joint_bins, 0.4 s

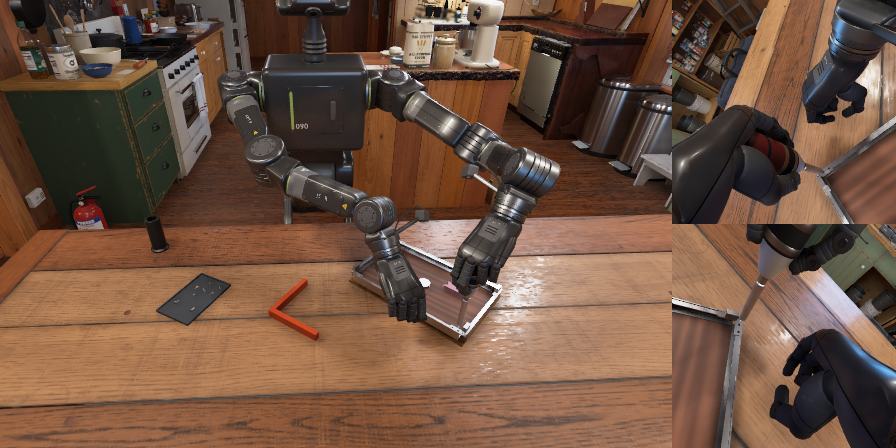R joints 78 -16 -80 37 50 -53 39, 620 180 58, -3 7 -100, 93 36 0, 4, tips 18 33 106, 18 61 107, 7 43 74, -10 41 66, -22 39 60. L joints 77 35 -48 54 81 -79 -40, 647 283 167, -3 3 -100, -63 78 4, 26, tips 15 -25 124, 23 -65 125, 6 -66 125, -10 -44 56, -22 -42 51. Torso joints 250. Base. Camera 1194 1 658, -84 5 -54, 5 100 0

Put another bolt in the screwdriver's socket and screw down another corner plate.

128 128 128 128 128 128 128 9 128 128 128 128 128 128 128 128 128 128 128 128 128 128 128 126 128 128 128 128 130 127 29 128 128 128 128 128 128 128 128 128 128 128 128 128 128 128 128 128 128 128
